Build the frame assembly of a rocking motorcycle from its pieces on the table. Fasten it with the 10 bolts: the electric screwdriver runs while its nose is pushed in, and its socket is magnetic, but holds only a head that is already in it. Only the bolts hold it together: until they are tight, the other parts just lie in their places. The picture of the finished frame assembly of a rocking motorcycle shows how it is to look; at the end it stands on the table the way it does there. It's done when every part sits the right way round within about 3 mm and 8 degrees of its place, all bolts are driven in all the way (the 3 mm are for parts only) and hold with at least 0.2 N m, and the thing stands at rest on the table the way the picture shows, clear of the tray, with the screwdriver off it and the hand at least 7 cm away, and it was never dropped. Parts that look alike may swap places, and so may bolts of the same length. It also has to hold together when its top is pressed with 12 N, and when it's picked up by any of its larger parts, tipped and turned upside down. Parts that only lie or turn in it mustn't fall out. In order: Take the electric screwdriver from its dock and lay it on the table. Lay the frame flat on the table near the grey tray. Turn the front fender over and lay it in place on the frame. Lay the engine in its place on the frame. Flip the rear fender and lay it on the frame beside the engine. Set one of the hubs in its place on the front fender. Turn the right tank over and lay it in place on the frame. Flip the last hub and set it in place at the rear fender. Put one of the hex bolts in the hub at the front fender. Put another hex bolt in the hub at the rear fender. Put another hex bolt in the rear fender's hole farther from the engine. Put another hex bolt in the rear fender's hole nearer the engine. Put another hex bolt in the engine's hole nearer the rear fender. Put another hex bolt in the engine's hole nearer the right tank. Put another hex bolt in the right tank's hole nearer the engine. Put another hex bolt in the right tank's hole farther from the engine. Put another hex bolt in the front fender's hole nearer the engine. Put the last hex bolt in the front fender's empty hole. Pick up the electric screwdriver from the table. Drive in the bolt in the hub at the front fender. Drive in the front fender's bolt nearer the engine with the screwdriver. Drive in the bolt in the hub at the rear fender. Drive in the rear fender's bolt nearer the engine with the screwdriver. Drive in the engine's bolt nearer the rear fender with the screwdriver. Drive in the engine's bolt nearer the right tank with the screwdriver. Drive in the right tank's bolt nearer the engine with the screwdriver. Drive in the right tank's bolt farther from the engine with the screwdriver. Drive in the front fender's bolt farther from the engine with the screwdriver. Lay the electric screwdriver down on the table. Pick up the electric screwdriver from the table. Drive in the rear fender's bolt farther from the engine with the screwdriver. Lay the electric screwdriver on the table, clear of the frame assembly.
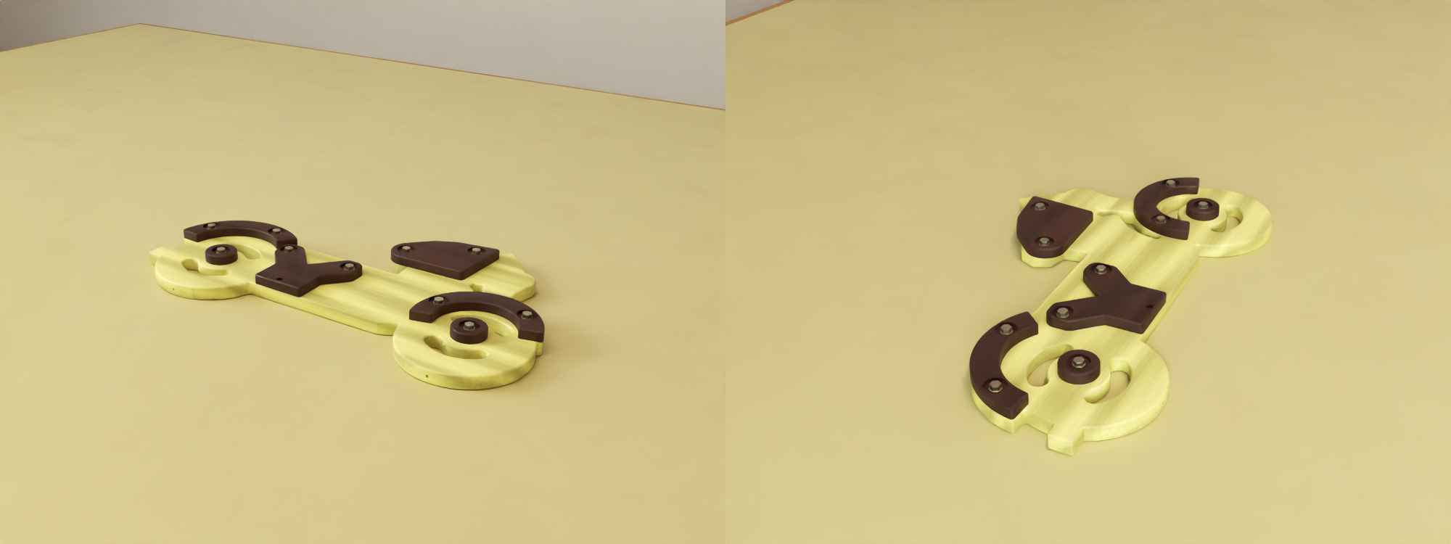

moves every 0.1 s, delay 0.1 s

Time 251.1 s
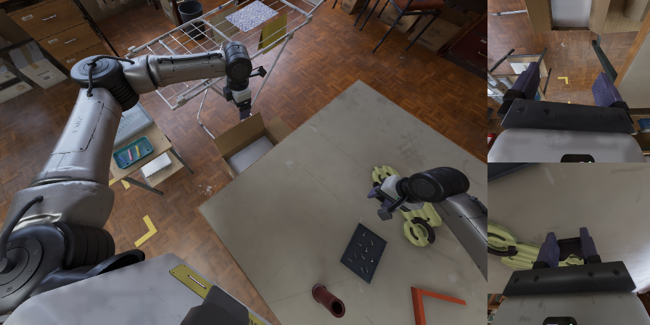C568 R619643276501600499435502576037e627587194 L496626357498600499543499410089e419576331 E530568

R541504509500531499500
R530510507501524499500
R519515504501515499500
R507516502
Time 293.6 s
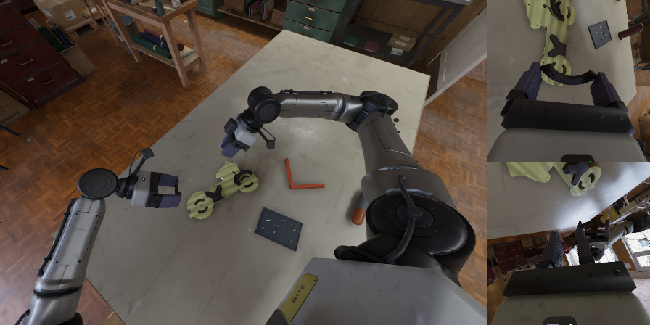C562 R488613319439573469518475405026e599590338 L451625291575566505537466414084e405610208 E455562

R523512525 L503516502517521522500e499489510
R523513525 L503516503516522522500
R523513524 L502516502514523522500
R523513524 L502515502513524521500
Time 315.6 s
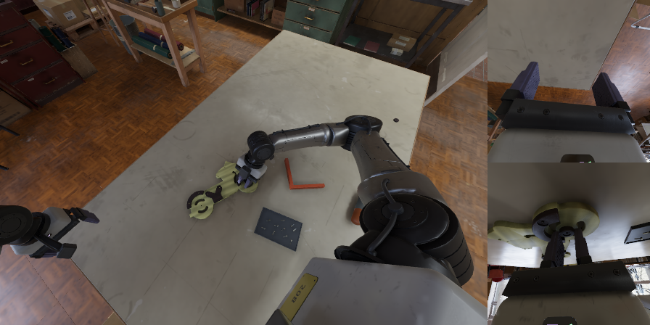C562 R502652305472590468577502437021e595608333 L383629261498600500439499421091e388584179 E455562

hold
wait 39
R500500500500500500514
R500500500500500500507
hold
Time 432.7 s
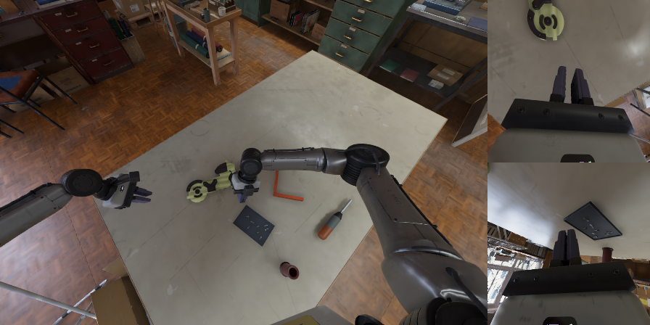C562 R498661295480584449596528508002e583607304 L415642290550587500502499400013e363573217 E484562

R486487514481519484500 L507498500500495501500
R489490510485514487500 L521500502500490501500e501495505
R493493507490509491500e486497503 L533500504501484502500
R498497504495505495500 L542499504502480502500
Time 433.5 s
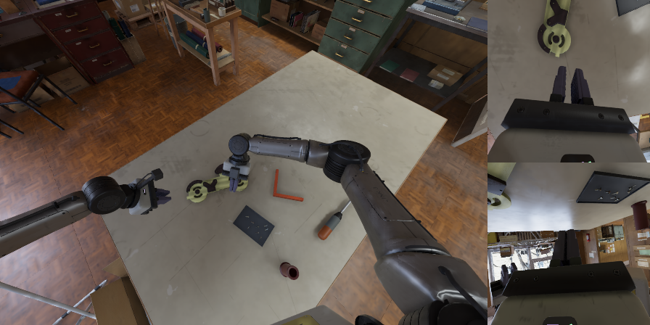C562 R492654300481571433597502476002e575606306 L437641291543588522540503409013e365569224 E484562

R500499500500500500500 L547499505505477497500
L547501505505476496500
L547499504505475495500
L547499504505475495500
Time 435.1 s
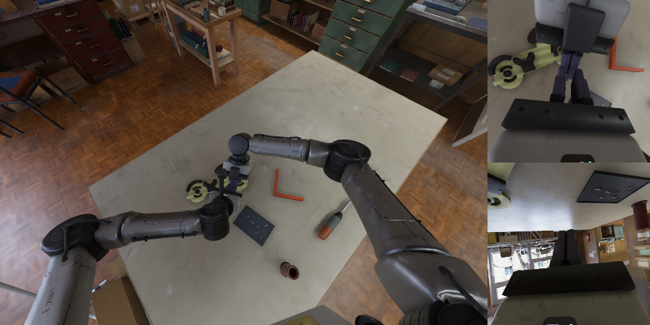C562 R492655300481571432597502476002e575606306 L490645299518571568597500474013e401612254 E484562

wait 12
L500501501
L500502504
L501503506
L502503506
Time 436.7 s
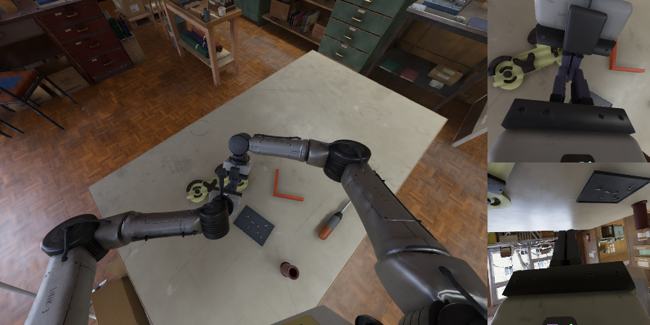C562 R492655300481571432597502476002e575606306 L490645301518571568597500474013e401612255 E484562

L501503504
hold
hold
L500500500500500501487
hold
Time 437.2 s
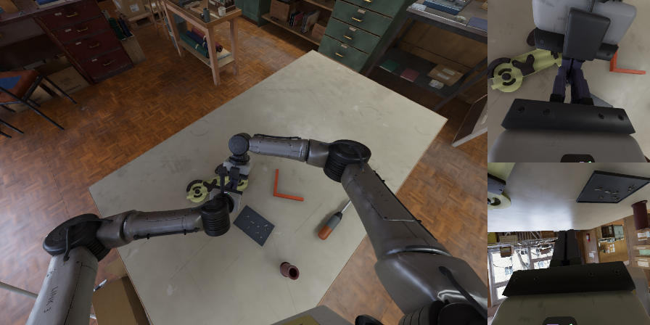C562 R492655300481571432597502476002e575606306 L490646302518571568597500474013e402613255 E484562

hold
hold
hold
hold
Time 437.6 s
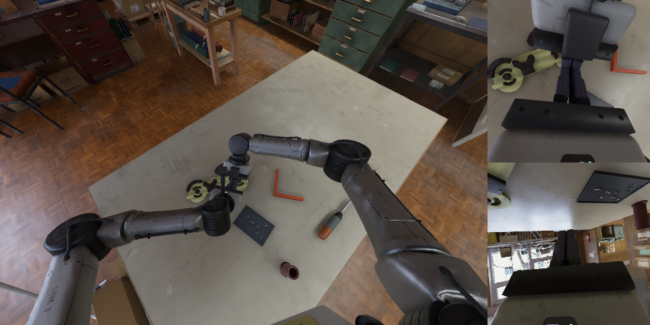C562 R492655300481571432597502476001e575606306 L490646302518571568597501474006e402612255 E484562

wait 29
R500500500500500500514
R500500500500500500508
hold
hold
hold
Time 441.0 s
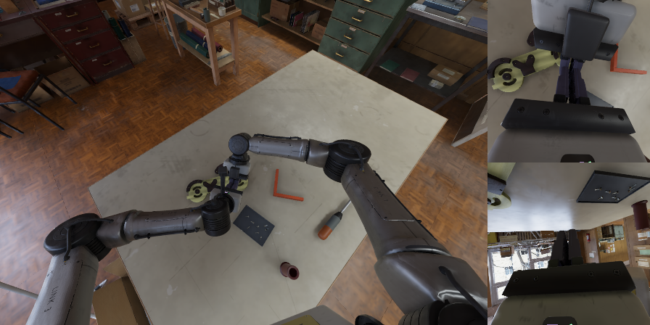C562 R492655300481571432597502476009e575606306 L490646302518571568597500474006e402612255 E484562

R501497504
R503494510500500500504
R512491517 L497501501499500500500
R523489521500500500511 L493504503498501500500
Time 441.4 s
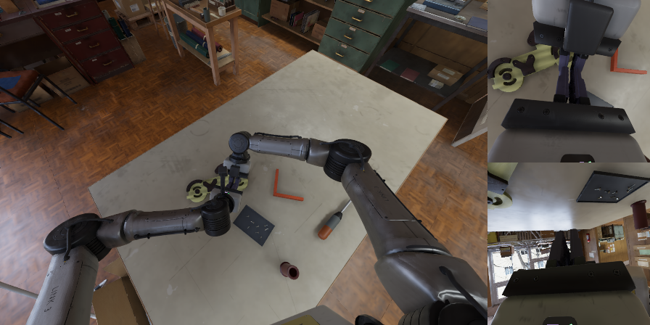C562 R493653302481571432597502476009e575605307 L490646302518571568597501474006e402612255 E484562

R535489520 L486508504497502501500
R543491518500500500510e532488498 L479512505495503502500e483488492
R546492514 L472515506493505503500
R546492512500500500503 L467518508492506503500
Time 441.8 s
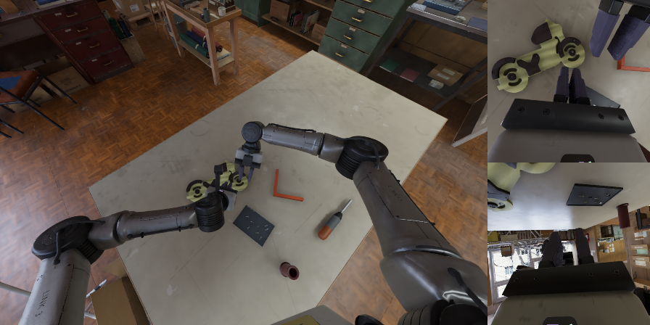C562 R506649310481571433597502475026e585601306 L485650303519574564596501472006e397610253 E484562

R547492511 L464520509492506503500
R547492512e533488492 L464520509492506503500
R548492514 L464519509492506503500
R549490515 L465519509492506503500
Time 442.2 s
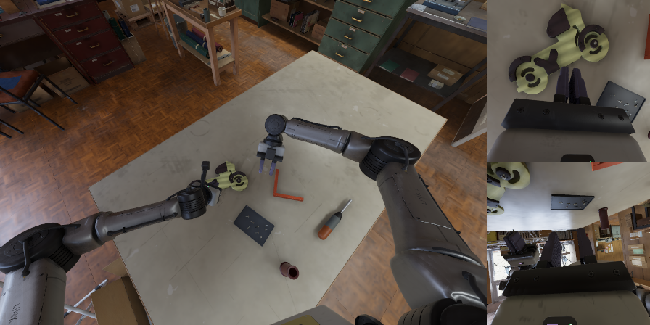C562 R526646315481571433597503475029e600597303 L470658307520582553593501463006e388604248 E484562

R546491513 L467518509492506503500
R541493511 L469517508492505503500e493485500
R529495508 L475517507494504502500
R518497506500499500500 L481516505495503501500
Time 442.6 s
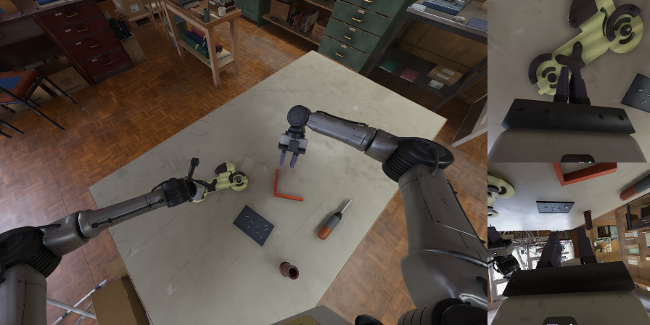C562 R547642321481571433597503475029e613593298 L454667311521589540589500454006e383597246 E484562

R505501500502497502500 L488515502497502501500
R495505495504495505500 L494513501
R485509487509490510500e502502498 L498512500
R478514480513485514500 L500509500
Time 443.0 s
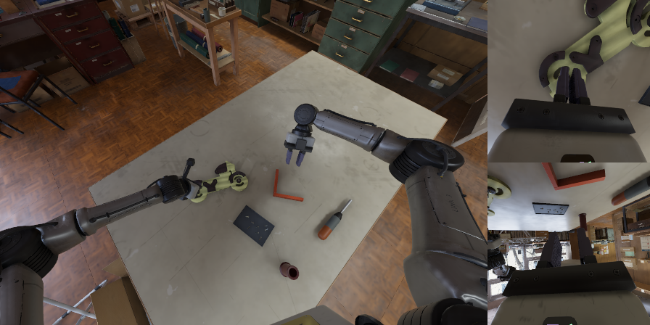C562 R549643321481573434598507479029e614593297 L450672312521591536588499452006e384598246 E484562

R473518476516480517500 L500505499
R470521474518477518500 L500502499
R469521473520475517500
R469520473520475515500e495510500
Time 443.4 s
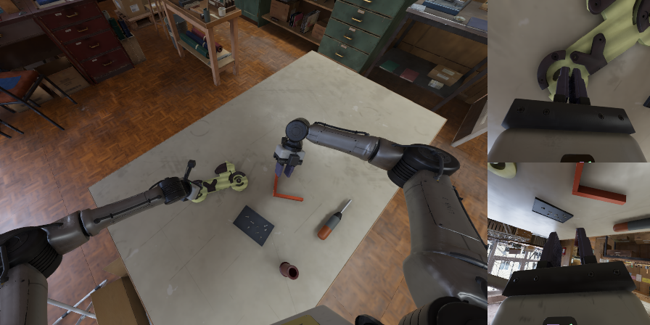C562 R538651313480582446595531511029e614597295 L450675312521591536588499452006e384600245 E484562

R470519473520474514500
R470519473520473513500
R469520473520473512500
R469520473520473511500 L500500500499501500500
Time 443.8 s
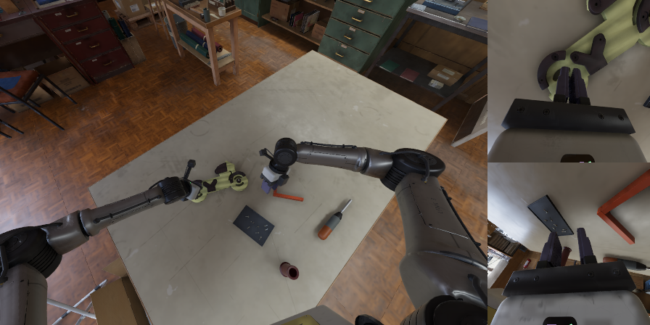C562 R525659302479591464574539556029e611602296 L450675312521591537588499452006e384600245 E484562

R470520474520473510500
R470520475520472509500 L500500500500500500500
R470519475520472506500
R472519475520474504500
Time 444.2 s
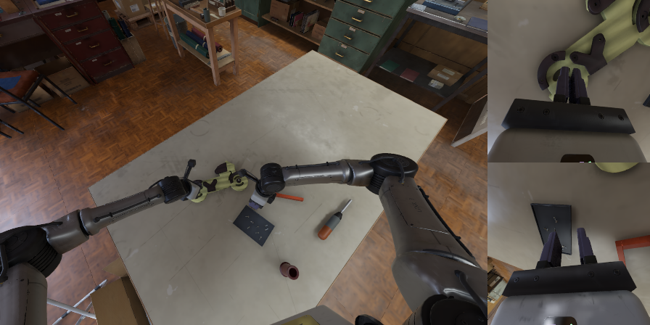C562 R511668292476596483538525589029e603609297 L450675312521591536588499452006e384599246 E484562

R477519480516479502500
R484521486512485501500
R491519493507492501500
R497516497502497500500
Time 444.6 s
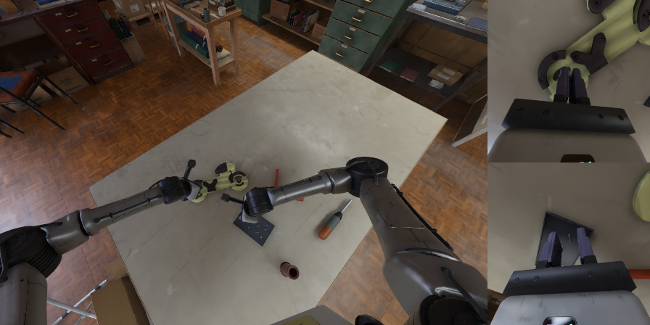C562 R501676283475597499507503600029e591616297 L450675312521591536588499452006e384599246 E484562

R501509500
hold
hold
R500500500
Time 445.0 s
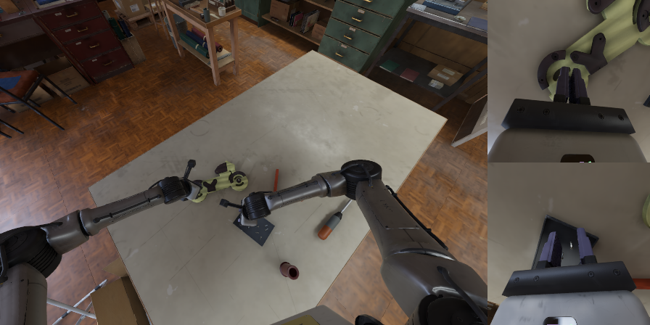C562 R500680283475597500504501600029e590618297 L450675312521591536588499452006e384599246 E484562

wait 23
R500500500500500500480
L500502500
L500503500
L500503500
R500501500 L500502500
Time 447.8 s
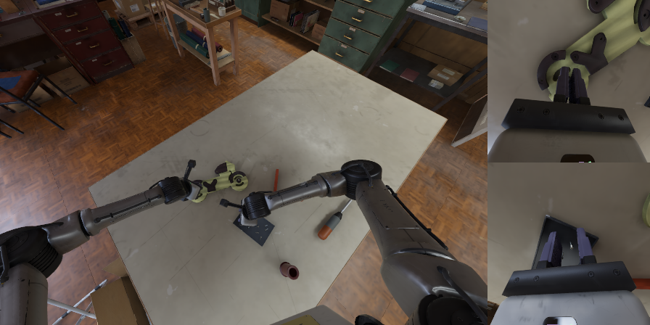C562 R500680283475597500504501600019e590618297 L450676312521591536588499452006e384600246 E484562

R500502500
R499503500 L499501500
R499504500 L499502500
R499504500 L499503500
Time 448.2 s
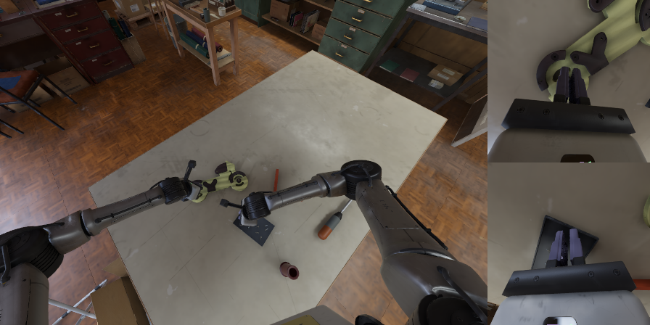C562 R500681283475597500504501600009e590618296 L450676312521591536588499452006e384600246 E484562

R500504500
R500503500
R499502501
hold
